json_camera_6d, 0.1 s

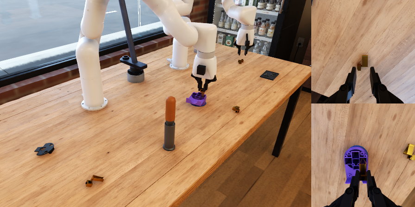R 220 -83 1186, 2 83 55, 88 24 -41, 16. L 572 -344 1671, 1 86 51, -99 -7 12, 31. Camera 645, 0 -86 -51
{"right": {"position": [0.220, -0.083, 1.186], "rotation": [0.475, -0.493, 0.728, 0.880, 0.244, -0.408], "gripper": 0.016}, "left": {"position": [0.572, -0.344, 1.671], "rotation": [-0.140, 0.509, -0.849, -0.990, -0.066, 0.123], "gripper": 0.031}}

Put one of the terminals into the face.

{"right": {"position": [0.220, -0.077, 1.189], "rotation": [0.475, -0.492, 0.730, 0.880, 0.246, -0.406], "gripper": 0.000}, "left": {"position": [0.572, -0.344, 1.671], "rotation": [-0.140, 0.508, -0.850, -0.990, -0.066, 0.123], "gripper": 0.031}}
